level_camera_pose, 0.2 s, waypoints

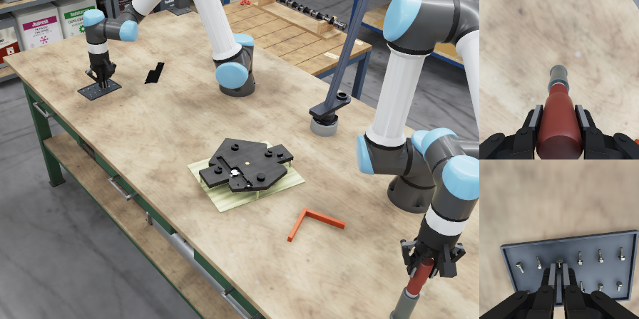R -507 1032 1683, -2 100 2, -76 0 -65, 5. L 443 856 664, 0 100 -1, -100 0 4, 36. Camera 1063, 3 64 77, 100 -4 0
R373758671498600502424500435005 L611714416500600499400500504036

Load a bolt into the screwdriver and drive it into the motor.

R374758671498600502424500435007 L611714416500600500400500505027
